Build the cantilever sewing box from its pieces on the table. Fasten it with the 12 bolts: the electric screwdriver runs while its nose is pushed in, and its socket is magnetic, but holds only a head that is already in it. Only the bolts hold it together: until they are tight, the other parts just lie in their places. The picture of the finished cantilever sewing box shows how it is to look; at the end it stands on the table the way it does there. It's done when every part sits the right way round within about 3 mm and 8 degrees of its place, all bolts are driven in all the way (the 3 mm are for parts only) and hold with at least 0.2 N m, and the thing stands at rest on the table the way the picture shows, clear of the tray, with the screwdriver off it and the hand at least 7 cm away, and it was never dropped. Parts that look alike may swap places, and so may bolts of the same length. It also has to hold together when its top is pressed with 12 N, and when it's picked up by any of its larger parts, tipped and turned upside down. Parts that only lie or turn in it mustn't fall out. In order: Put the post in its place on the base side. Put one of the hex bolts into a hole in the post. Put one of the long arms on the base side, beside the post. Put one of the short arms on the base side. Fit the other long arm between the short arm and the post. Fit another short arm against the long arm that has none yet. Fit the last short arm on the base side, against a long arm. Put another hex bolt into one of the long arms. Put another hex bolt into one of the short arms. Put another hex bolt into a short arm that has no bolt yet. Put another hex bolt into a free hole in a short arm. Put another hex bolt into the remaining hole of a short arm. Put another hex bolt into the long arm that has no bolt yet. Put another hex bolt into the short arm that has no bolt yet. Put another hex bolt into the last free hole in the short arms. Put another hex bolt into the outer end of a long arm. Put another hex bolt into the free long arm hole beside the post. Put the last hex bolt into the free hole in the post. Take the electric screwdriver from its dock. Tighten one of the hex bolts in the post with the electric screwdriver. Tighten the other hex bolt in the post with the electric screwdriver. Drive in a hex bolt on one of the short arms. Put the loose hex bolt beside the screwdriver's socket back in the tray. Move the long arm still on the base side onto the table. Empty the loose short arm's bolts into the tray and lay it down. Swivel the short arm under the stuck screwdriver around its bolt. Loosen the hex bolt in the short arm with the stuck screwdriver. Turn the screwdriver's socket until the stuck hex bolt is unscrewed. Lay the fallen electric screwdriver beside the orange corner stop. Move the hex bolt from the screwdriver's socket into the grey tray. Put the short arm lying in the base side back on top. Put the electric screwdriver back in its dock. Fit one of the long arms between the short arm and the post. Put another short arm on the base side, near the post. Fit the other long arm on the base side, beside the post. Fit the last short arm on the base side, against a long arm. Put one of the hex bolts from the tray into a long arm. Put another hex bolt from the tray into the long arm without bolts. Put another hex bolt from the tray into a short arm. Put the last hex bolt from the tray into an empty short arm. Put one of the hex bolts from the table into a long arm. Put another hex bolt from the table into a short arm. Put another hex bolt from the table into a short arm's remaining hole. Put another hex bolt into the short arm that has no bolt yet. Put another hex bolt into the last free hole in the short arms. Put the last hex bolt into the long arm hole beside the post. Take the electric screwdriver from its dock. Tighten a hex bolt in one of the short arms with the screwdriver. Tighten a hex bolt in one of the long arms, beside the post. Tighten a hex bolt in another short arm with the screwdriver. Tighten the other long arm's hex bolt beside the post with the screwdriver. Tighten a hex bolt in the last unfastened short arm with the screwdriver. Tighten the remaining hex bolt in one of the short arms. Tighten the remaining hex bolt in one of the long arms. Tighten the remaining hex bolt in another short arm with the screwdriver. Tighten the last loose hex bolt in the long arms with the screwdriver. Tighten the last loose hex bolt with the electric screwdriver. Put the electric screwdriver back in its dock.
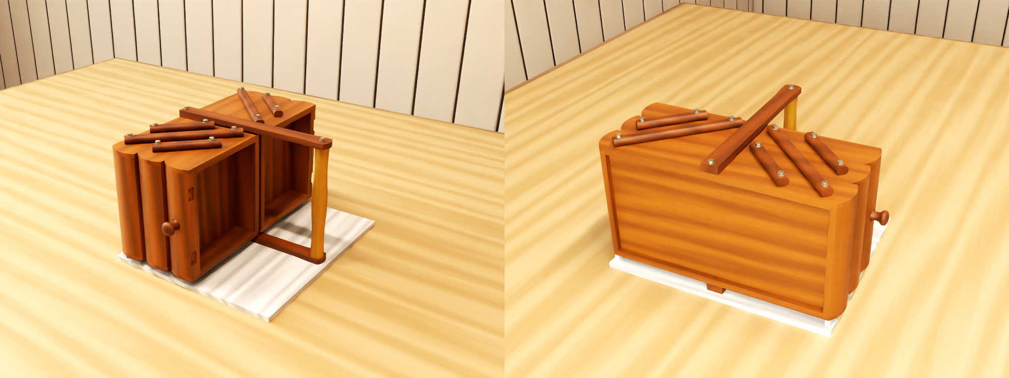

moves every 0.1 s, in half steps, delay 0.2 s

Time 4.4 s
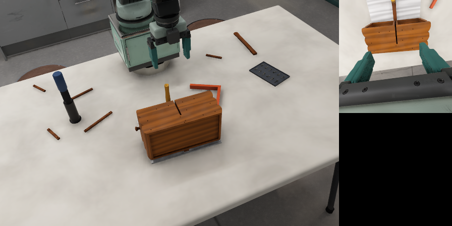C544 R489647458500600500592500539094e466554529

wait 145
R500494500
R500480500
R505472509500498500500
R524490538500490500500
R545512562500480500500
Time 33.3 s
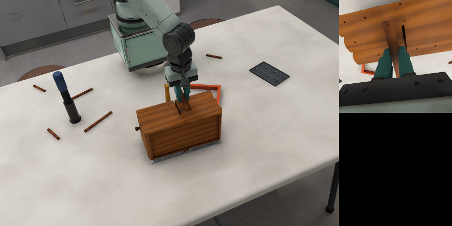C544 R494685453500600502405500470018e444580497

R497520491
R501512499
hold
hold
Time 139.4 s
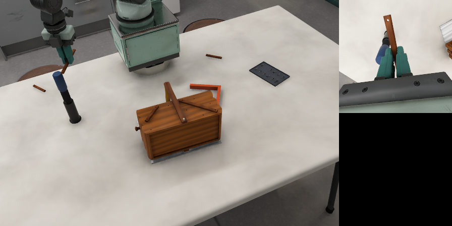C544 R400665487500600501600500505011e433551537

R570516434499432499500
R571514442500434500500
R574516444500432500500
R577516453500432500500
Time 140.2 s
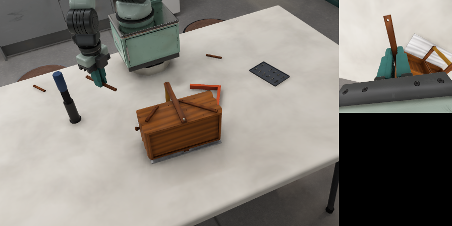C544 R432672464500600500547500588011e436557523

R573516490500432500500
R570516490500432500500
R567516484500434500500
R563514477499434499500
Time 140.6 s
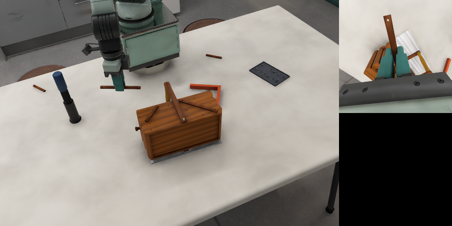C544 R449675462499600500497500600011e439559519

R562514467499432499500
R561516457500434500500
R562520453500434500500
R562522453500434500500
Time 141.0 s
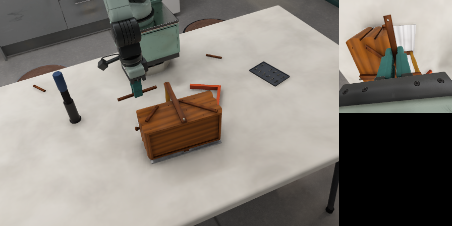C544 R462679455499600500448500586011e441565511

R557524455500440500500
R548528461499450499500
R534530471499462499500
R520528484499478499500
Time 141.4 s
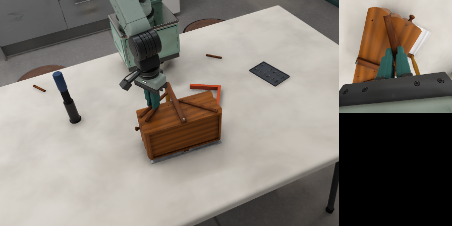C544 R474684446500600500416500555011e443574501

R504522496
R500514500
hold
hold
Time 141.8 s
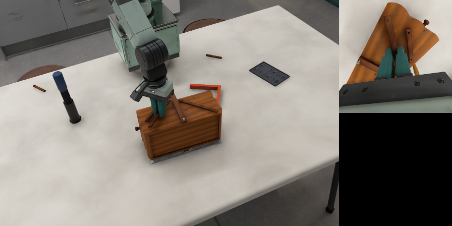C544 R477689444500600499411501546011e444578498

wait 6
R500502500
R499506499
R499508499
R500510497
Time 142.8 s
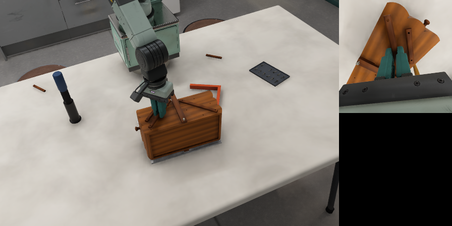C544 R477689444500600499411501546011e444578498

R500510497
R500510500
R500508500
hold
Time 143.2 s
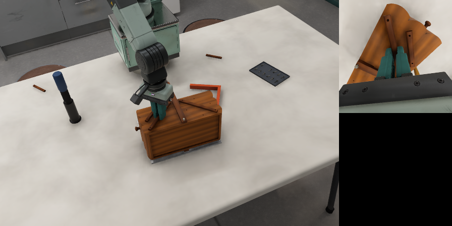C544 R477692443500600499411500546011e444580496

R500500500
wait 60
R500500500500500500514
R500500500500500500505
hold
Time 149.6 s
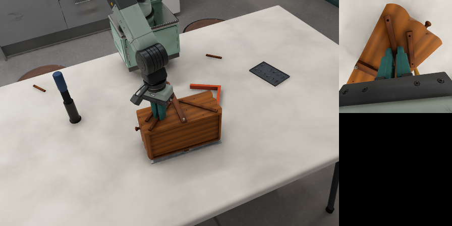C544 R477692443500600499411500546011e444580496

hold
hold
hold
R500496500
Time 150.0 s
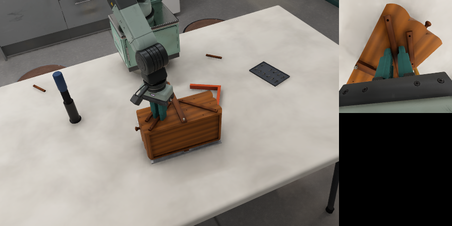C544 R477692443500600499411500546016e444580496

R500480500
R504464507500498500500
R513454532500488500500
R525452559500478500500
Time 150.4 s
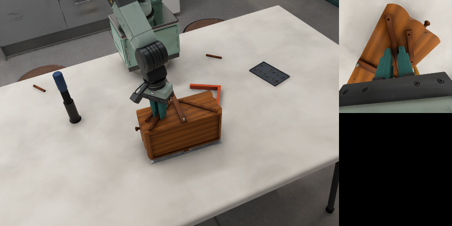C544 R477688444500600499411501546016e444578498

R537464580500472500500
R544480588501468501530
R555490585501464501500
R567498580501462499500
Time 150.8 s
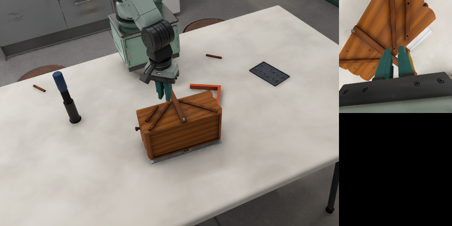C544 R484680460500600499404500527016e446567508

R580506568501460499500
R587510558500460500500
R590516555500464500500
R587522555500466500500
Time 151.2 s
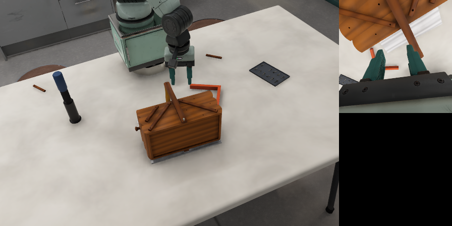C544 R501680475500600499400500497046e453565510

R580526556500468500500
R576530563501470499500
R568532570501474499500
R562534579500474500500
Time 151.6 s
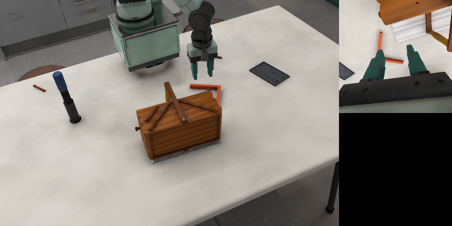C544 R519686488500600500404500473046e466568508

R554532584500474500500
R548530587500476500500
R539528589500478500500
R536528595501476499500
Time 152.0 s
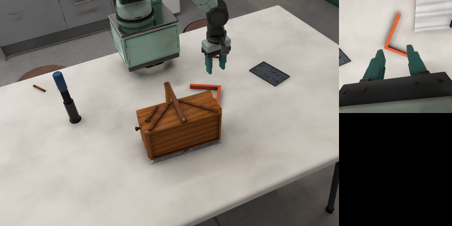C544 R531693507500600500411500455046e479571511

R531530594501476499500
R526530599500476500500
R521530598500476500500
R516530600500476500500
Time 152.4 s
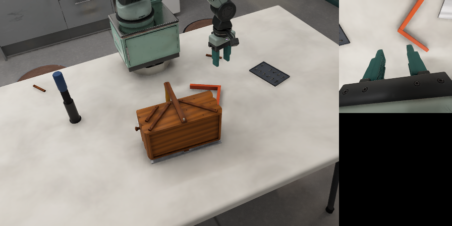C544 R538700528500600500420500440046e493573517

R512530598500476500500
R505530599501476501500
R498532598500474500500
R491532599500472500500
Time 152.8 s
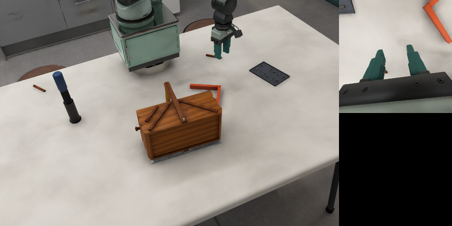C544 R540706549500600500433500426046e507576529

R485532596500474500500
R481532589500476500500
R481526570501478499500
R483524555503482500500
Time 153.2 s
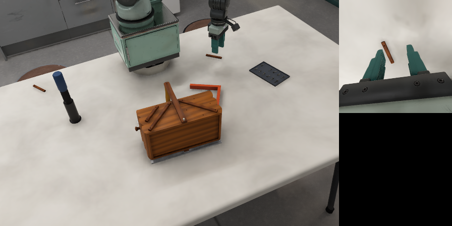C544 R537713568500600500447499415046e517578542

R488522531501490501500
R494520514
R497512503
R500504500
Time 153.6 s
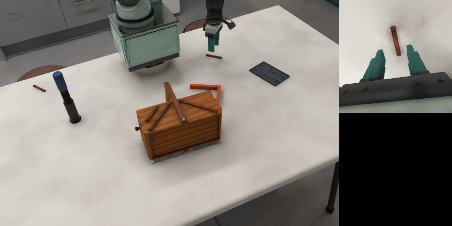C544 R534719578499600500457500410046e524583554

hold
hold
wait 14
R501502499500498500479
R503516494
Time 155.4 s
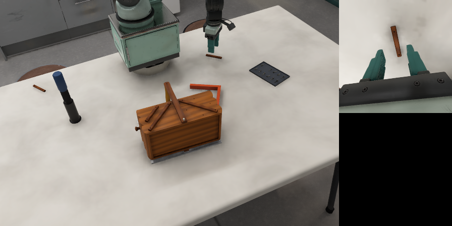C544 R534719578500600501457500410046e524583554

R503530492499498499500
R503538494
R504538496
R503530497
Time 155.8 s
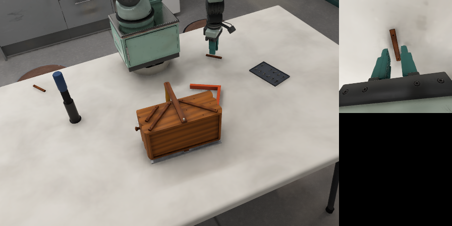C544 R534725577500600500458500409025e528588554

R500520500
R500512500
R500506500500500500494
hold
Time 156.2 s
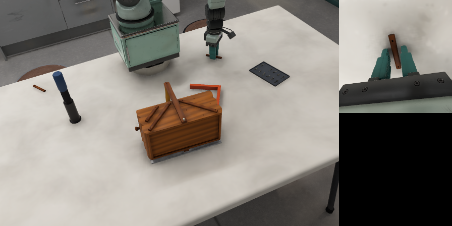C544 R535730577500600500458500409025e530593552

hold
hold
R500502500500500500497
hold
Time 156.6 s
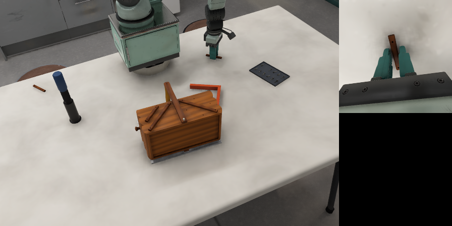C544 R535730577500600500458500409019e530594552

R499502499500500500497
hold
R500502500500500500487
hold
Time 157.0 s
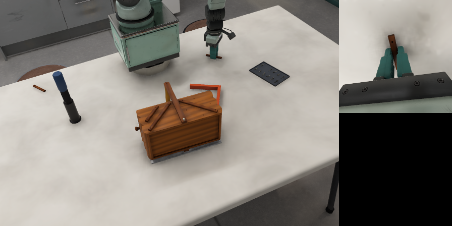C544 R535730576500600500458500409012e530594552

hold
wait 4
Re499508479
hold
hold
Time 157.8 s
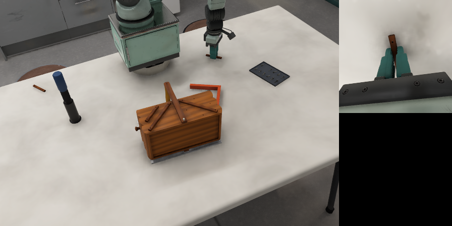C544 R535730576500600500458500409011e530594550

hold
R500490500
R500472500
R509460480500514500500
R520454448500534500500
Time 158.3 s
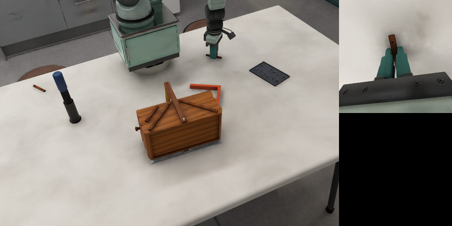C544 R535728576500600500458500409011e529591550

R527456423501550501500
R524460409500558500500
R520464402500560500500
R515466401500558500500
